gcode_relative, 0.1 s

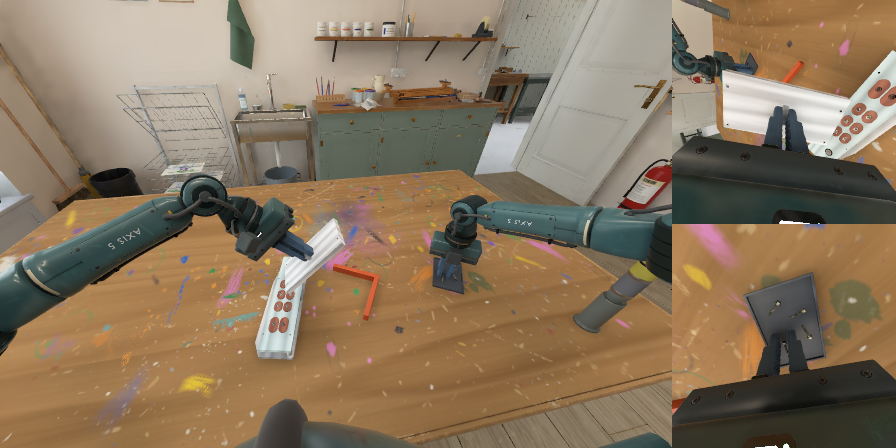R 501 -395 775, 0 0 -100, -55 -83 0, 12. L 470 -17 946, 0 -70 -71, -1 71 -70, 6. Base. Camera 114 -15 1278, 79 -15 -60, -18 -98 0

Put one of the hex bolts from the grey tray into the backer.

T1 G91 G1 X0.0 Y0.0 Z0.0 A0.0 B0.0 C0.0 S0.0
T2 G91 G1 X0.0 Y0.0 Z0.0 A0.0 B0.0 C0.0 S0.1
